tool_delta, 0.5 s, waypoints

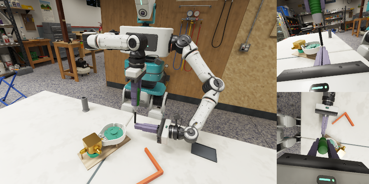R 2 312 518, 1 100 0, -34 1 -94, 33. L 14 462 515, -93 15 34, 34 0 94, 2. Base. Camera 540, 2 45 89, 100 -4 0

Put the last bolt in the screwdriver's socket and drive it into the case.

R502500512500500500467 L500500500500500500498 B500500500
